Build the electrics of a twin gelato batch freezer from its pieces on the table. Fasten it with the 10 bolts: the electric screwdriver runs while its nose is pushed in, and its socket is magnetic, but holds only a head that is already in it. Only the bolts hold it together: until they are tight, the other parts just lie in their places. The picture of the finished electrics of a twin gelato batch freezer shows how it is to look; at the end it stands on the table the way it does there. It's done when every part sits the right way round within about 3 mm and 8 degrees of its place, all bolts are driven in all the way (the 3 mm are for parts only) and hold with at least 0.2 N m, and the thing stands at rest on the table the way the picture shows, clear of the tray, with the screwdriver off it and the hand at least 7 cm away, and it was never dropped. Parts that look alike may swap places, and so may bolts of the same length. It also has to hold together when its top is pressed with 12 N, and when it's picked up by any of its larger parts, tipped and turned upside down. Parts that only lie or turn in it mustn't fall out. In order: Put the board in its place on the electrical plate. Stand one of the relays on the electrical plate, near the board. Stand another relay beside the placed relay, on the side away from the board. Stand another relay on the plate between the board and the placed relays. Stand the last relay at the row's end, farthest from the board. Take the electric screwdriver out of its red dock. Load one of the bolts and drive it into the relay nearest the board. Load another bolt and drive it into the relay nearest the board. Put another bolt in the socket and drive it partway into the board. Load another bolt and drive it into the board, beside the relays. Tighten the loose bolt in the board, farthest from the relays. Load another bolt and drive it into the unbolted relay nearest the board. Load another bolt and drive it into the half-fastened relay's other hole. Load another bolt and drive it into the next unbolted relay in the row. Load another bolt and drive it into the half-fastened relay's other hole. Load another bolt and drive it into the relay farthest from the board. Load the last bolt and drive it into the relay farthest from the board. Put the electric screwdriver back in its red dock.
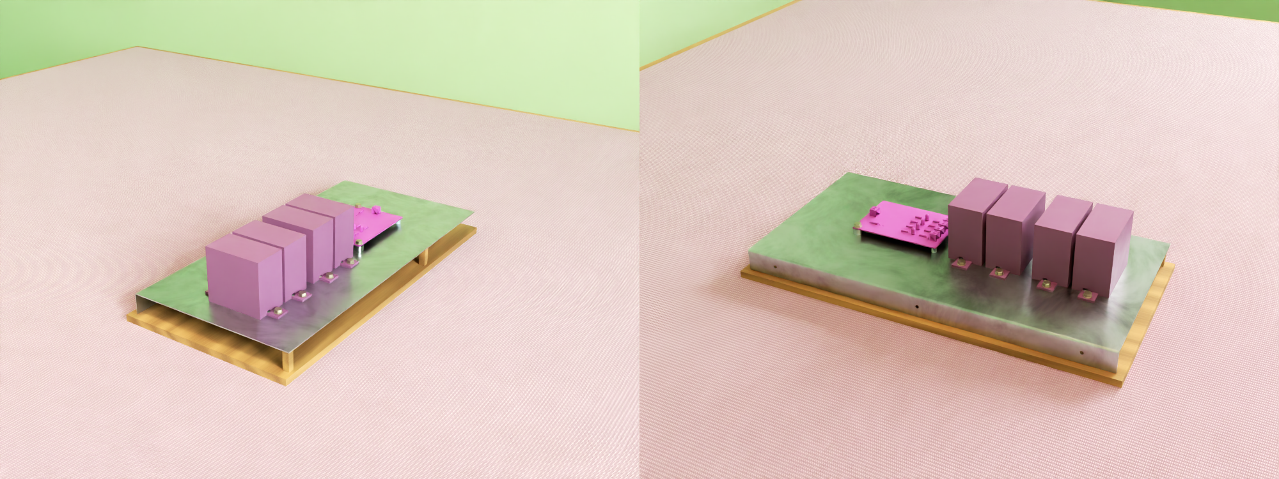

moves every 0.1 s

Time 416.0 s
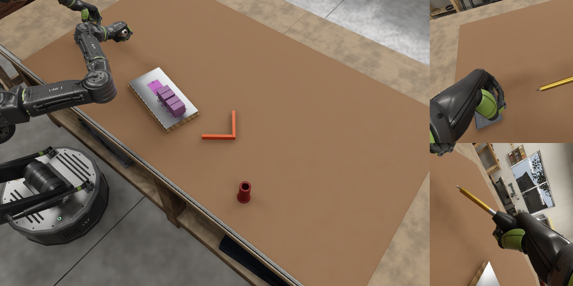C557 R401742531553584511534467588000t536565602i520535572m505534572r491530567l480529565e397705433 L354751566521590462451477416000t517458605i519449607m507456567r490459559l479460554e254706559

R523484471488501487500 L488510516508485505500t500506501i499493500m500502505r500501503l500501505
R522484472488500487500l499510483 L488510516508485505500m500501503r500500502
R522485473488500486500 L488511517508485505500m500500502r500500502l500500503
R522485473488501486500 L488511516507485504500l500500502
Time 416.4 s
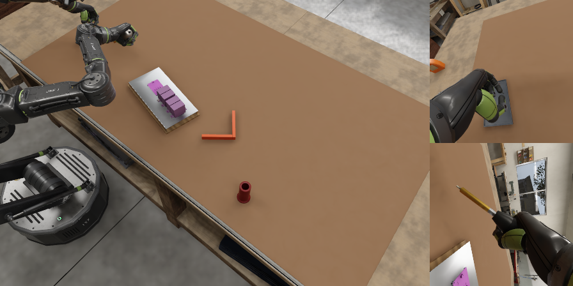C557 R412736519569572497528477593000t536565602i520535572m505534572r491530567l480529565e399699425 L349757574521595478472484405000t517464606i518442607m507458572r490459564l479461559e255705559

R521484473488501486500e501489485 L487512516507485503500m500499501r500500502
R519485474488500487500 L487512516508485502500m500499501
R517487476489500487500r499510483 L488513517508485502500
R516489477489501486500 L488514516508485501500m499499501
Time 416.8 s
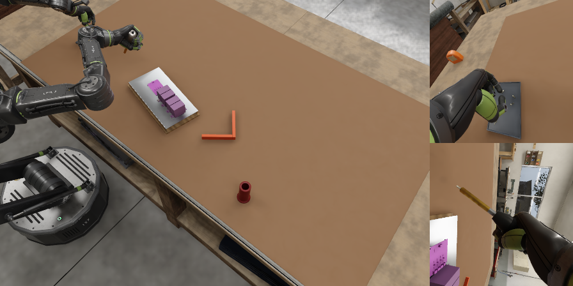C557 R422729507583554486524488596000t536565602i520535572m505534572r491530567l480529565e399696418 L344762582521598493495494400000t517464606i518442607m507457573r490459565l479461560e256706559

R516489477488501486500 L488515516507485501500e507504498
R515490478488500487500 L490514513506487501500
R515491479489501487500l499511483 L492514510505490500500m500500501
R513494480489501487500 L494514505503494500500
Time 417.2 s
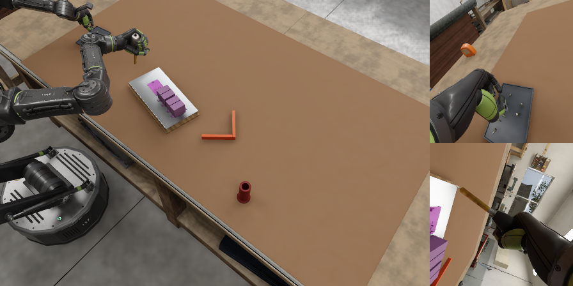C557 R429725497592532478524500597000t536565602i520535572m505534571r491530567l480529565e399694413 L340769588520598506514503401000t517464606i518442608m506457574r490459565l479461560e258709558

R511496482490500488500 L496509503
R508503486491500490500 L498504501501499500500
R505511490493500493500e500503499
R502517495496500495500
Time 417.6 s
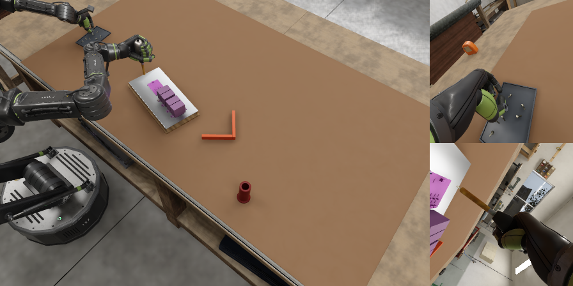C557 R434726491595516474525508597000t536565602i520535572m505534571r491530567l480529565e399696410 L339772589520598508517505402000t517464606i518442608m506457574r490459565l479461560e259711558

R499518499498500497500
R497517501
R497512502 L499499499
R498505501
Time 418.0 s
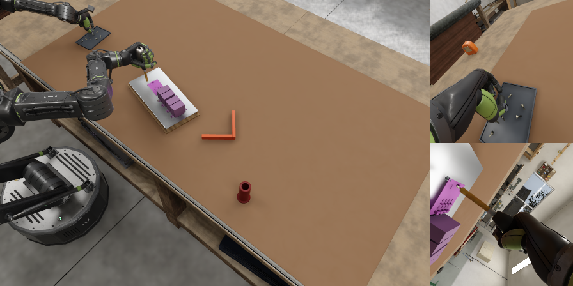C557 R434734491596511474525510596000t536565602i520535572m505534571r491530567l480529565e400699412 L339772589520598508517505402000t517464606i518442608m506457574r490459565l479461560e259711558

R498500500
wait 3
R499498500500500500500
Rr498510483
hold
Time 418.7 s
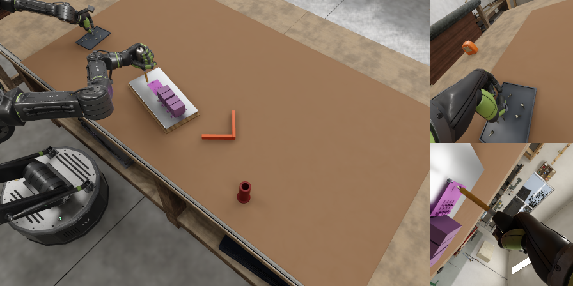C557 R434735491596510474525510596000t536565602i520535572m505534571r491530567l480529565e400699412 L340772589520598508517505402000t517464606i518442608m506457574r490459565l479461560e259711558

hold
hold
Rr499510483l498510483
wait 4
Rl499511483
hold
hold
Rm501508483
Ri502508484r500510483
hold
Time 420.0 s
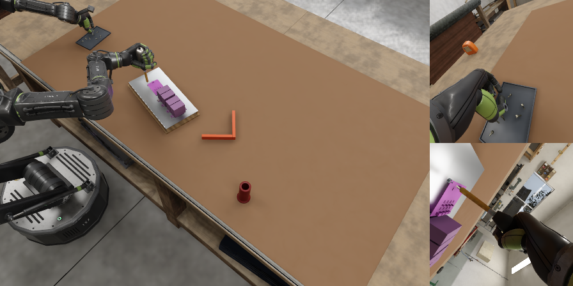C557 R434735491596510474525510596000t536565602i520535572m506534571r491530567l480529565e400699412 L339772589520598508517505402000t517464606i518442608m506457574r490459565l479461560e259711558

hold
hold
Rm500508483
Rr499510483
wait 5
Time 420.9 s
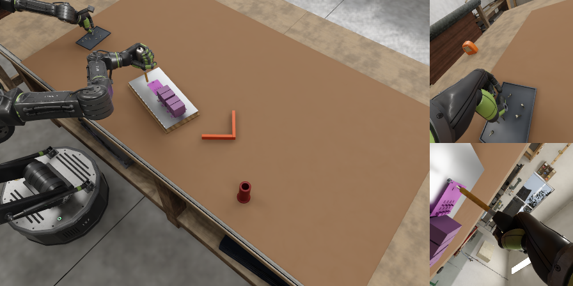C557 R434735491596510474525510596000t536565602i520535572m506534571r491530567l480529565e400699412 L339772589520598508517505402000t517464606i518442608m506457574r490459565l479461560e259711558

hold
hold
hold
hold
hold
hold
Rm500508483
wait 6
Rr498510483
R498499499
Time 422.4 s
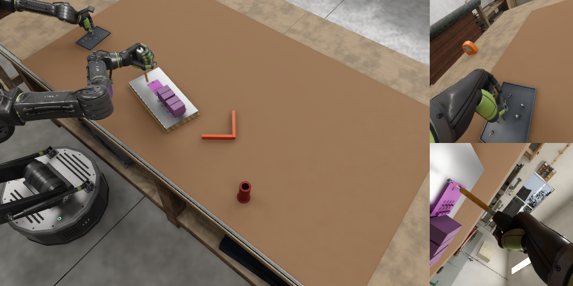C557 R434735491596510474525510596000t536565602i520535572m505534571r491530567l480529565e400699412 L340772589520598508517505402000t517464606i518442608m506457574r490459565l479461560e259711558

R498500499
R499502499r499510483
R500502500
R499502500
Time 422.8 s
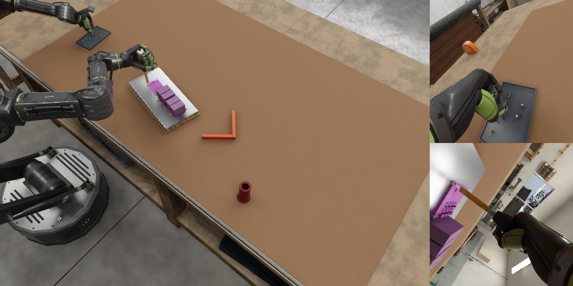C557 R434736491596510474525510596000t536565602i520535572m505534571r491530567l480529565e400700412 L340772589520598508517505402000t517464606i518442608m506457574r490459565l479461560e259711558

R499501500
R498501500
R498500500
R498500500
R499498500
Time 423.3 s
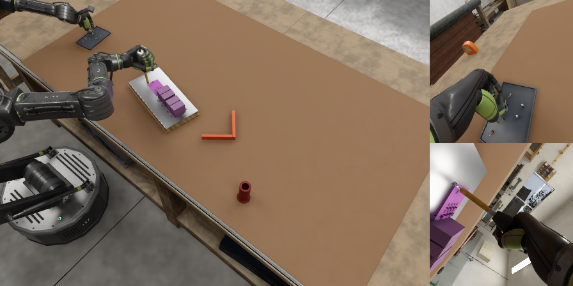C557 R434737491596510474525510596000t536565602i520535572m505534571r491530567l480529565e400700413 L339772589520598508517505402000t517464606i518442608m506457574r490459565l479461560e259711558

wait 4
Rr500510483
hold
hold
Rr499510483
Ri501508483
hold
hold
Ri502508483
hold
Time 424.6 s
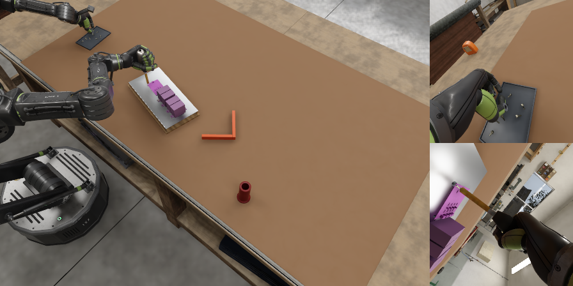C557 R434737491596510474525510596000t537565602i520535572m505534571r491530567l479529565e400700413 L339772589520598508517505402000t517464606i518442608m506457574r490459565l479461560e259711558

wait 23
Ri503508483
hold
hold
hold
hold
Rl498510484
hold
hold
Ri502508483
R498497500
hold
Rl499510483
hold
R498499499
R498500499r498510483
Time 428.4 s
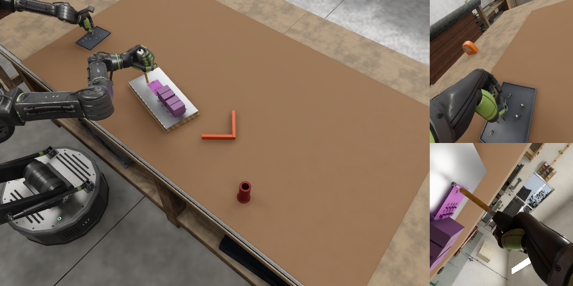C557 R434737491596510474525510596000t537565602i520535572m505534571r491530567l480529565e400700413 L340772589520598508517505402000t517464606i518442608m506457574r490459565l479461560e259711558

R499501499
R499501500
R499501500r499510483
R499500500
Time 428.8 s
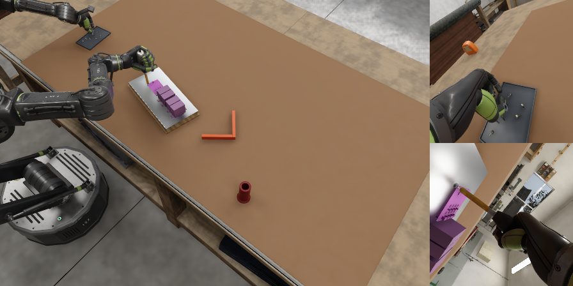C557 R434738491596510474525510596000t537565602i520535572m505534571r491530567l480529565e400701413 L339772589520598508517505402000t517464606i518442608m506457574r490459565l479461560e259711558

R499501500
hold
R499498500
hold
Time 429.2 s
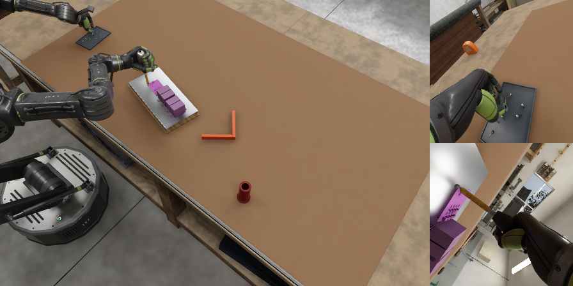C557 R434738491596511474525510596000t537565602i520535572m505534571r491530567l480529565e400701413 L339772589520598508517505402000t517464606i518442608m506457574r490459565l479461560e259711558

hold
R498498499
hold
hold
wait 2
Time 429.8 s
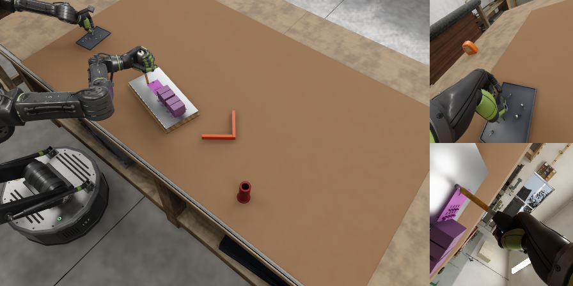C557 R434738491596511474525510596000t536565602i519535572m505534571r491530567l480529565e400701413 L339772589520598508517505402000t517464606i518442608m506457574r490459565l479461560e259711558

Ri501508484
Rr500510483l500511483
hold
hold
Rl499510483
Rr499510483
hold
Ri502508483
hold
Rl499510483
Rm500508484
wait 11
Ri503508484
hold
hold
Rl498510483
hold
hold
Rl499510483
hold
hold
Ri502508483
hold
hold
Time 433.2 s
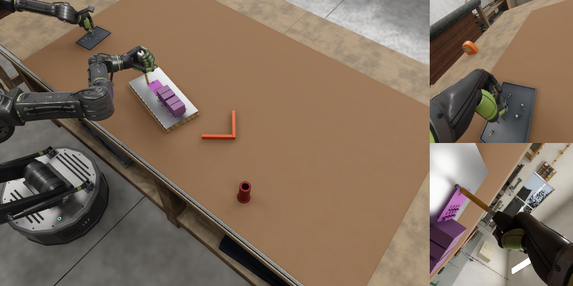C557 R434738491596511474525510596000t537565602i520535572m505534571r491530567l480529565e400701413 L339772589520598508517505402000t517464606i518442608m506457574r490459565l479461560e259711558

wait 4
R499499500
Rl499511483
R500500500
hold
hold
hold
R498499501
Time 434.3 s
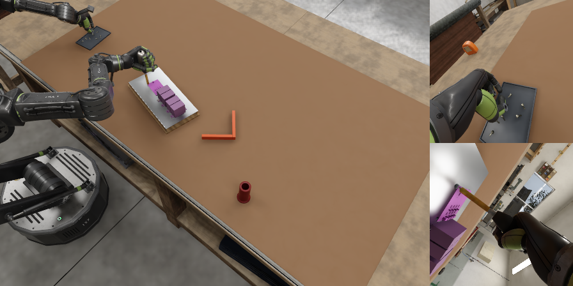C557 R434738491596511474525510596000t537565602i520535572m505534571r491530567l480529565e400701413 L339772589520598508517505402000t517464606i518442608m506457574r490459565l479461560e259711558

R498499502
R498499501
R498499499
hold
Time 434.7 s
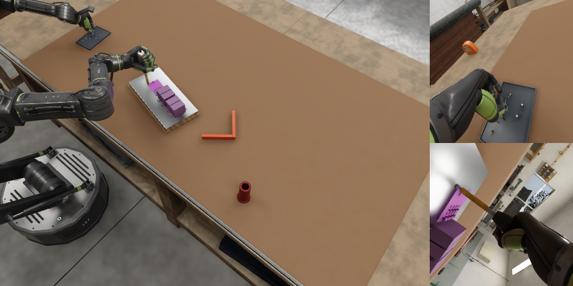C557 R434738491596511474525511596000t537565602i520535572m505534571r491530567l480529565e400701413 L339772589520598508517505402000t517464606i518442608m506457574r490459565l479461560e259711558

R499499498
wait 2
Rl499510483
hold
Ri501508484
hold
Rr498510483
hold
Rt498509495
hold
R500499499i502508483r499510483
Rm501508483
hold
Rt497509494
hold
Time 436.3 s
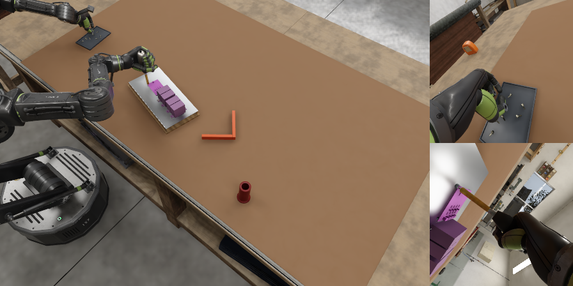C557 R434738491596512474525510596000t536565602i519535572m506534571r491530567l480529565e400701412 L339772589520598508517505402000t517464606i518442608m506457574r490459565l479461560e259711558

Rr500510483
Rt497509494
hold
R499499500l498510483
hold
Rm500508483
Ri503508484
Rl499511483
hold
hold
Rt498509494
hold
Rr499510483
hold
hold
Ri502508484
hold
hold
hold
Rm500508484
hold
Rt497509495
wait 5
Ri501508483
hold
hold
Rt497509494
R499500499
R499502500
R500503500t497509494
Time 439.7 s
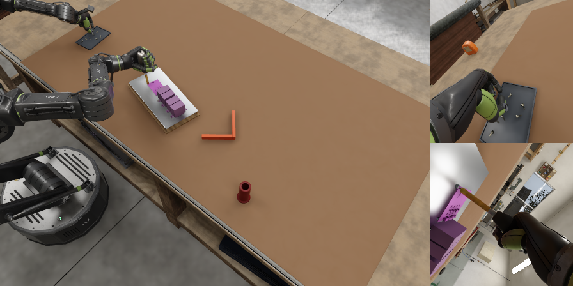C557 R434739491596511474525510596000t536565602i519535572m505534571r491530567l479529565e400701412 L339772589520598508517505402000t517464606i518442608m506457574r490459565l479461560e259711558

R500503500i502508483
Rr499510484
hold
hold
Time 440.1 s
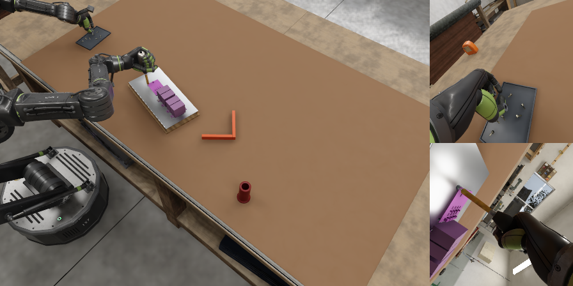C557 R434739491596512474525510596000t536565602i519535572m505534571r491530567l479529565e400702412 L339772589520598508517505402000t517464606i518442608m506457574r490459565l479461560e259711558

hold
hold
hold
hold
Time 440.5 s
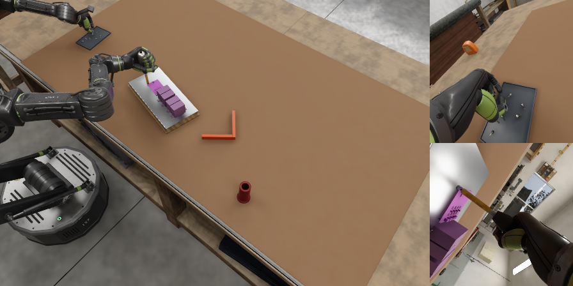C557 R434739491596512474525510596000t536565602i519535572m505534571r491530567l479529565e400702412 L339772589520598508517505402000t517464606i518442608m506457574r490459565l479461560e259711558

hold
Ri503508484
hold
hold
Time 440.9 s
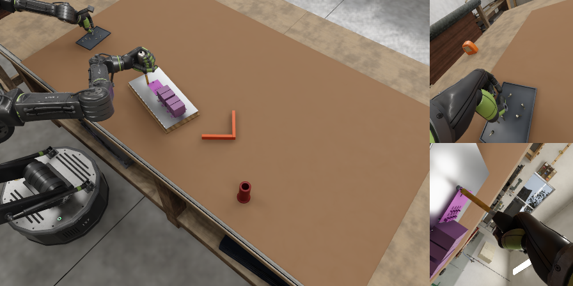C557 R434739491596512474525510596000t536565602i520535572m505534571r491530567l479529565e400702412 L339772589520598508517505402000t517464606i518442608m506457574r490459565l479461560e259711558

hold
hold
hold
hold
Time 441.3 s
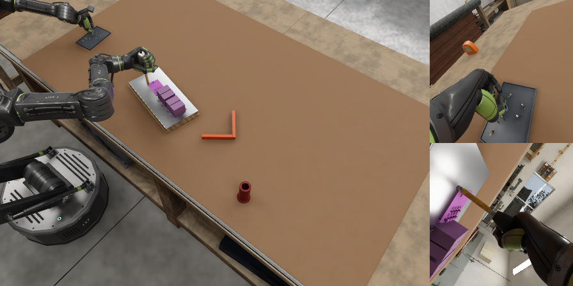C557 R434739491596512474525510596000t536565602i520535572m505534571r491530567l479529565e400702412 L339772589520598508517505402000t517464606i518442608m506457574r490459565l479461560e259711558

hold
hold
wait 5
R499500500
R499498500i502508483
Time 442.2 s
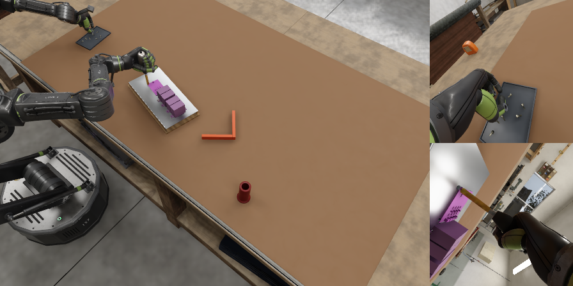C557 R434739491596512474525510596000t536565602i520535572m505534571r491530567l479529565e400702413 L339772589520598508517505402000t517464606i518442608m506457574r490459565l479461560e259711558

R498495500
R498490500
R499481501
R500472500r499510483
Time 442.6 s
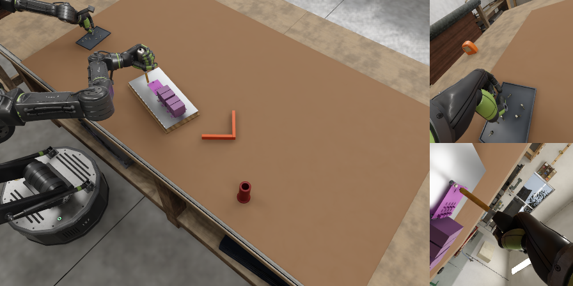C557 R434735492596511474525510596000t536565602i520535572m505534571r491530567l480529565e400700412 L340772589519598508517505402000t517464606i518442608m506457574r490459565l479461560e259711558

R499471500
R500473500
R500479500e499490499
R499487500t498509495
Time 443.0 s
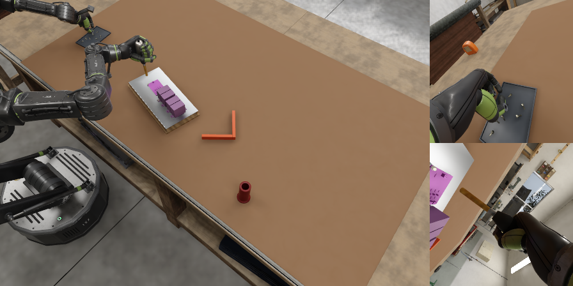C557 R435725491596510474525510596000t536565602i520535572m505534571r491530567l480529565e400697410 L339772589520598508517505402000t517464606i518442608m506457574r490459565l479461560e259710558

R499493500
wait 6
Rt497509493
hold
R498498500
hold
hold
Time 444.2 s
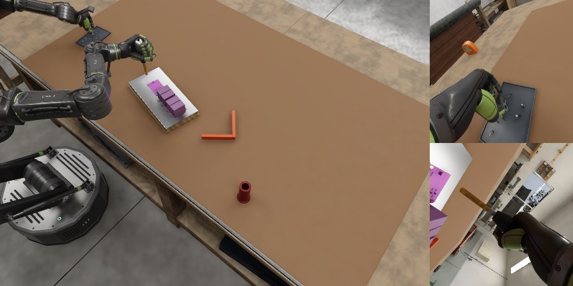C557 R435725492596510474525510596000t537565602i520535572m506534571r491530567l480529565e400696410 L340772589520598508517505402000t517464606i518442608m506457574r490459565l479461560e259710558

hold
Rt497508495
hold
Rt497508496
hold
hold
hold
hold
hold
hold
hold
hold
Rr500510484
hold
hold
hold
Rt498509494
Rm501508483
hold
hold
Rr499510484
hold
hold
hold
hold
Rm500508483
hold
hold
Rt497509495
Ri502508484
hold
hold
Rr498510483
Rt497509494
hold
hold
Rt497509494m500508484
hold
Rr499510484
hold
hold
hold
hold
hold
Rr500510483
hold
hold
hold
hold
hold
hold
hold
hold
hold
Rr499510484
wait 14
Rt496509495
hold
Ri502508483
hold
Rr498510483
Rt497509494
hold
hold
hold
Rr499510483 L500500500500499500500
L501501500500498500500
L501501499500497500500
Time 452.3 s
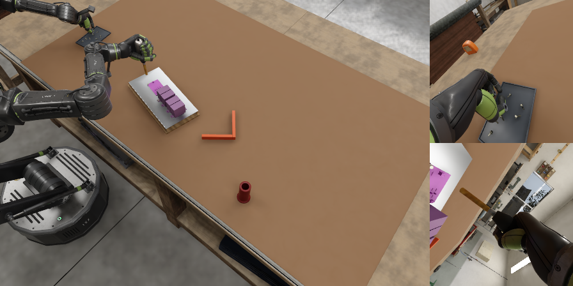C557 R435724492596510474525510596000t536565602i520535572m505534571r491530567l480529565e400696410 L340772589519598508518505402000t517464606i518442608m506457574r490459565l479461560e260711557

Rt498509494 L501502499500496500500
L502503500500495500500
Rl498510484 L502503500500495499500
Rr500510484 L502503500500496499500
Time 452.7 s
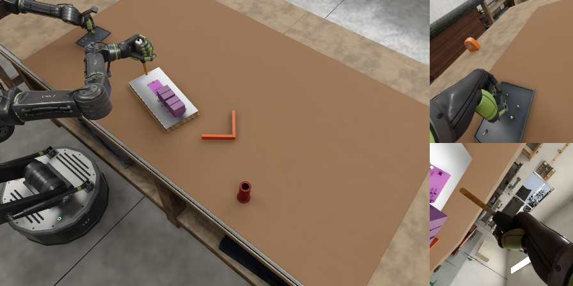C557 R435725491596510474525510596000t537565602i520535572m505534571r491530567l479529565e400696410 L341774589519598509524504403000t517464606i518442608m506457574r490459565l479461560e263712556

L501503500500496500500
L502502499500497500500
L502502499500498500500
Rl499510483 L500503500500498500500
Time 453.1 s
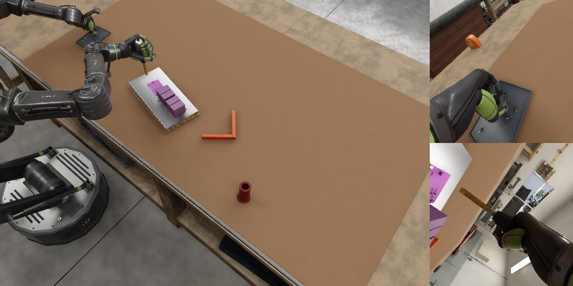C557 R435725491596510474525510596000t537565602i520535572m505534571r491530567l479529565e400696410 L342776589518598510529504404000t517464606i518442608m506457574r490459565l479461560e266713555

L499503500
L499502500
L499501500
L499502499
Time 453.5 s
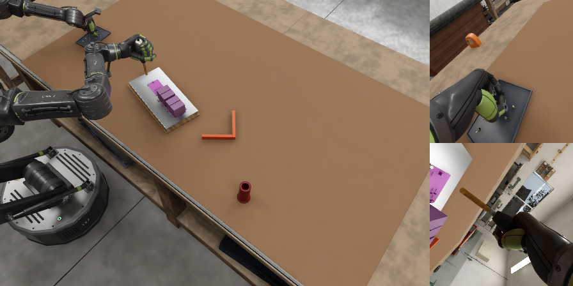C557 R435725491596510474525510596000t537565602i520535572m505534571r491530567l480529565e400696410 L343777589518598510530504405000t517464606i518442608m506457574r490459565l479461560e266714554

L499502499
L499502500
Rr499510483 L499503500
L499499500t500501501
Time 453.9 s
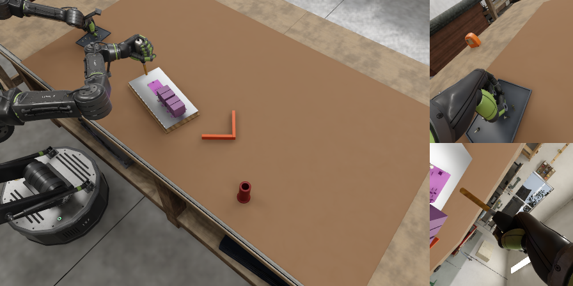C557 R435724491596510474525510596000t537565602i520535572m505534571r491530567l480529565e400696410 L343778588518598510530504405000t517463605i518442608m506457574r490459565l479461560e266715554

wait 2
L498499500t500501501
hold
Lt500502501
Rl500511483 L499500500
L499502500
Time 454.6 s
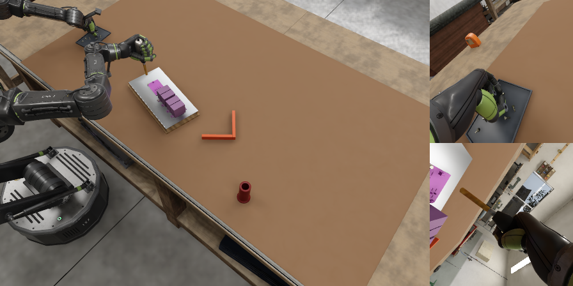C557 R435724491596510474525510596000t537565602i520535572m505534571r491530567l480529565e400696410 L343777589518598510530504405000t517465606i518442608m506457574r490459565l479461560e266714554

L499503500t500501501
Rt497509495l499510483 L498503500
Lt500501502
Lt500497501i501505500
Lt500496501
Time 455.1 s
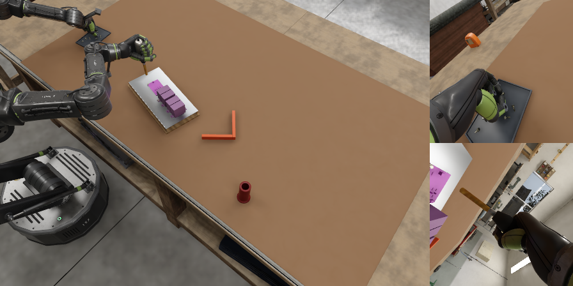C557 R435724491596510474525510596000t537565603i520535572m505534571r491530567l480529565e400696410 L343778589519598510530504405000t518464606i519443608m506457574r490459565l479461560e266715554

hold
Rl499510483 Li500504500
Lt500501500i500502499m500500499l500500499
Lt500499499i501504498m500500497r500500498l500500497
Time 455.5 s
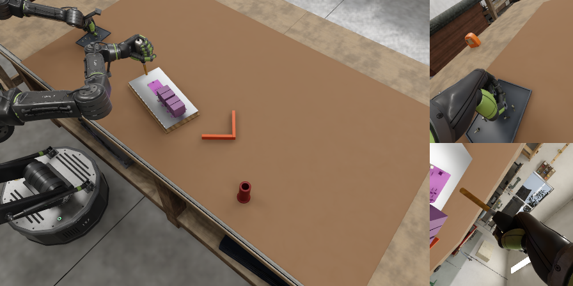C557 R435725491596510474525510596000t537565603i520535572m505534571r491530567l480529565e400696410 L343778589519598510530504405000t518461606i519447608m506457574r490459565l479461560e266715554

Rt497509494 Lt500498498m500500497r500500497
Lt500497499i500504498m500500497l501500497
Lm500500497r500500497
Rt497509494 Lm500500497l501499498
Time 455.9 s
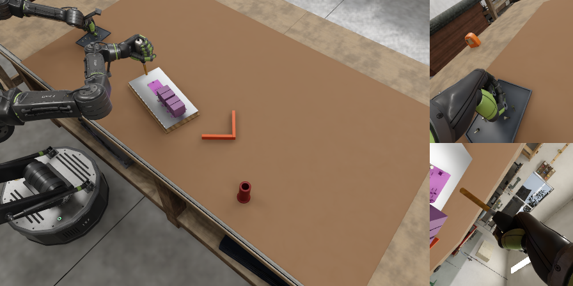C557 R435725491596510474525510596000t536565602i520535572m505534571r491530567l480529565e400696410 L343778589518598510530504405000t518461605i519448607m506457570r491459563l479461556e266715554

Lm500500497r499500497l500500498
Ri502508484 Lm500500497l500500498
Lm500500497r500499497l500500498
Rr498510484 Lm500500497l500499498
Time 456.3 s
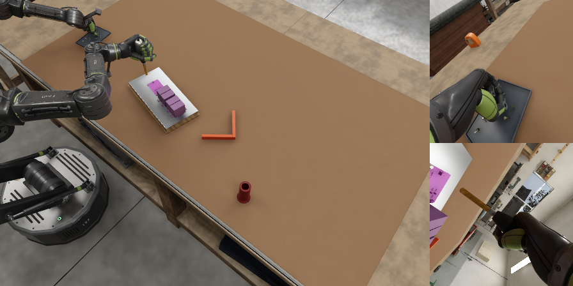C557 R435724491596510474525510596000t536565602i520535572m505534571r491530567l480529565e400696410 L343778589518598510530504405000t518461605i519448607m506457567r490459559l479460554e266715554

Lr500499498
Lm500499498r500499498l500499499
Ll500499499
Rr499510484 Lm500499499r499499499
R497498502502500502500 L498500500t500496499m500499499l500499499
R494498505504500505500 L499497500
